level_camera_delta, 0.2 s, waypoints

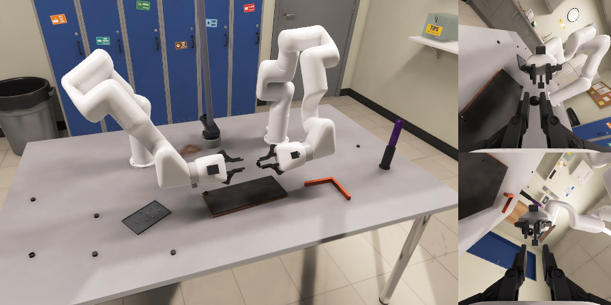R 41 656 950, 95 0 32, -18 -82 54, 24. L 147 662 980, -95 9 -31, -26 -79 56, 16. Camera 816, 1 54 84, 100 -2 0

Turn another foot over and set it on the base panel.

R500500500499500501500 L454495492502500512494
